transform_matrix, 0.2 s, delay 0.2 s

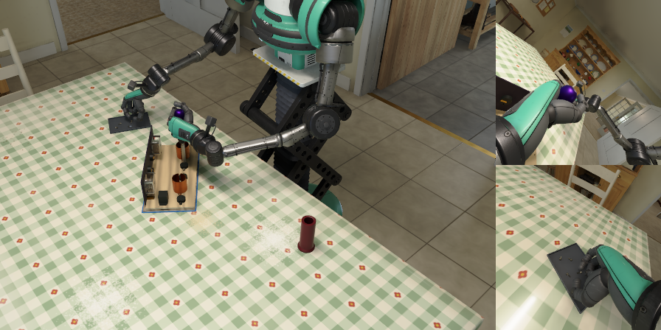R 490 -294 24, 26 12 -96, 30 -95 -4, 8, tips 17 30 106, 18 64 108, 7 43 74, -10 40 66, -21 39 59. L 413 -28 196, -50 -86 8, -86 49 -13, 0, tips 36 -64 103, 20 -37 69, 5 -36 69, -9 -31 65, -21 -30 63. Base. Camera 989 1219 1069, -43 -64 -63, -83 56 -1
right matrix: 0.917 0.300 0.263 0.490 0.277 -0.953 0.120 -0.294 0.287 -0.038 -0.957 0.024; gripper: 0.008; thumb: 0.017 0.030 0.106; index: 0.018 0.064 0.108; middle: 0.007 0.043 0.074; ring: -0.010 0.040 0.066; little: -0.021 0.039 0.059
left matrix: -0.071 -0.861 -0.504 0.413 0.139 0.492 -0.859 -0.028 0.988 -0.131 0.085 0.196; gripper: 0.000; thumb: 0.036 -0.064 0.103; index: 0.020 -0.037 0.069; middle: 0.005 -0.036 0.069; ring: -0.009 -0.031 0.065; little: -0.021 -0.030 0.063
base: 0.000 0.000 0.000

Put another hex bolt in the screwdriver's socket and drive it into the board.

right matrix: 0.916 0.301 0.264 0.491 0.279 -0.953 0.119 -0.294 0.287 -0.036 -0.957 0.014; index: 0.017 0.064 0.108; middle: 0.006 0.043 0.074
left matrix: -0.061 -0.862 -0.504 0.414 0.144 0.492 -0.859 -0.028 0.988 -0.125 0.094 0.193; thumb: 0.034 -0.065 0.102; index: 0.021 -0.046 0.055; middle: 0.006 -0.043 0.058; ring: -0.010 -0.040 0.051; little: -0.021 -0.040 0.048
